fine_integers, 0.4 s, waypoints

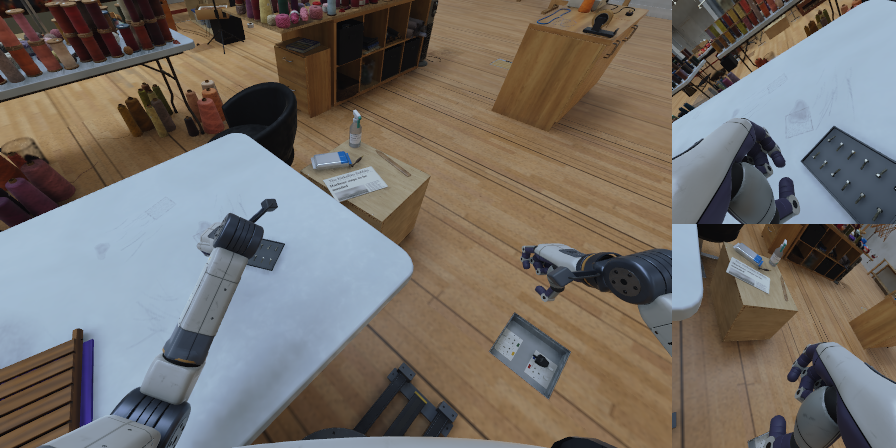R 419 -449 129, 0 0 -100, 100 0 0, 26, tips 16 18 107, 16 76 107, 6 44 75, -10 40 66, -21 39 59. L 555 242 94, 14 4 -99, -59 -80 -11, 5, tips 18 -33 106, 18 -62 108, 6 -44 74, -10 -40 66, -21 -39 60. Base. Head -3 49. Camera 127 -3 683, 65 -3 -76, -5 -100 0
41928,-44861,12905,-22248,-22157,7,2643,1635,1831,10670,1617,7584,10746,643,4363,7455,-991,4031,6586,-2116,3884,5947,55463,24243,9443,-29056,9560,-1802,502,1789,-3264,10601,1794,-6161,10805,649,-4371,7384,-959,-3970,6628,-2123,-3895,5950,0,0,0,-466,8619

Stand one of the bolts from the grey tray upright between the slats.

41928,-44895,12894,-22243,-22153,-13,2628,1651,1815,10677,1619,7589,10741,642,4369,7444,-1011,4055,6589,-2085,3960,6010,58084,22384,3933,-31012,5337,2,494,1790,-3247,10604,1800,-6178,10713,644,-4303,7353,-958,-3971,6639,-2111,-3865,5907,-22,13,3,-466,8620
